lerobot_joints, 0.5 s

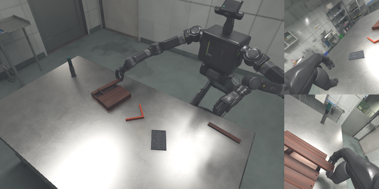R joints 62 39 -49 59 22 -94 98, 599 -484 90, 10 0 -99, 3 -100 0, 22, tips 15 27 124, 24 64 126, 7 64 125, -10 43 56, -21 42 50. L joints 54 75 -40 123 59 -58 36, 489 302 274, 30 -7 -95, -93 20 -31, 36, tips 15 -21 125, 24 -72 126, 7 -72 126, -10 -40 66, -21 -39 60. Torso joints 278. Base. Camera 1282 555 1059, -49 -55 -68, -75 66 1
{"right_j1.pos": 62.3, "right_j2.pos": 38.7, "right_j3.pos": -49.1, "right_j4.pos": 58.6, "right_j5.pos": 21.7, "right_j6.pos": -93.8, "right_j7.pos": 98.1, "right_grip.pos": 22, "right_thumb_x.pos": 15.3, "right_thumb_y.pos": 27.4, "right_thumb_z.pos": 124.0, "right_index_x.pos": 24.3, "right_index_y.pos": 64.0, "right_index_z.pos": 125.6, "right_middle_x.pos": 7.2, "right_middle_y.pos": 64.1, "right_middle_z.pos": 125.1, "right_ring_x.pos": -9.7, "right_ring_y.pos": 43.2, "right_ring_z.pos": 55.8, "right_little_x.pos": -21.5, "right_little_y.pos": 41.9, "right_little_z.pos": 50.5, "left_j1.pos": 53.9, "left_j2.pos": 75.5, "left_j3.pos": -39.7, "left_j4.pos": 123.1, "left_j5.pos": 59.0, "left_j6.pos": -58.0, "left_j7.pos": 36.2, "left_grip.pos": 37, "left_thumb_x.pos": 14.9, "left_thumb_y.pos": -21.2, "left_thumb_z.pos": 124.6, "left_index_x.pos": 23.9, "left_index_y.pos": -71.9, "left_index_z.pos": 125.8, "left_middle_x.pos": 6.9, "left_middle_y.pos": -71.8, "left_middle_z.pos": 125.7, "left_ring_x.pos": -9.9, "left_ring_y.pos": -39.9, "left_ring_z.pos": 66.0, "left_little_x.pos": -20.9, "left_little_y.pos": -38.7, "left_little_z.pos": 60.0, "t1.pos": 277.8, "forward.pos": 0.0, "left.pos": 0.0, "turn_left.pos": 0.0}

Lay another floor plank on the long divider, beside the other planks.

{"right_j1.pos": 61.4, "right_j2.pos": 38.3, "right_j3.pos": -49.2, "right_j4.pos": 58.0, "right_j5.pos": 21.3, "right_j6.pos": -92.6, "right_j7.pos": 98.8, "right_grip.pos": 7, "right_thumb_x.pos": 18.8, "right_thumb_y.pos": 57.4, "right_thumb_z.pos": 112.9, "right_index_x.pos": 21.3, "right_index_y.pos": 45.9, "right_index_z.pos": 118.6, "right_middle_x.pos": 6.0, "right_middle_y.pos": 50.9, "right_middle_z.pos": 119.9, "right_ring_x.pos": -9.9, "right_ring_y.pos": 43.4, "right_ring_z.pos": 55.7, "right_little_x.pos": -21.1, "right_little_y.pos": 41.9, "right_little_z.pos": 50.4, "left_j1.pos": 53.9, "left_j2.pos": 75.5, "left_j3.pos": -39.6, "left_j4.pos": 123.2, "left_j5.pos": 59.0, "left_j6.pos": -58.0, "left_j7.pos": 36.2, "left_grip.pos": 37, "left_thumb_x.pos": 14.9, "left_thumb_y.pos": -20.7, "left_thumb_z.pos": 124.7, "left_index_x.pos": 23.9, "left_index_y.pos": -71.9, "left_index_z.pos": 125.8, "left_middle_x.pos": 6.8, "left_middle_y.pos": -71.9, "left_middle_z.pos": 125.7, "left_ring_x.pos": -10.0, "left_ring_y.pos": -39.8, "left_ring_z.pos": 66.0, "left_little_x.pos": -20.7, "left_little_y.pos": -38.7, "left_little_z.pos": 60.0, "t1.pos": 277.8, "forward.pos": 0.0, "left.pos": 0.1, "turn_left.pos": 0.0}
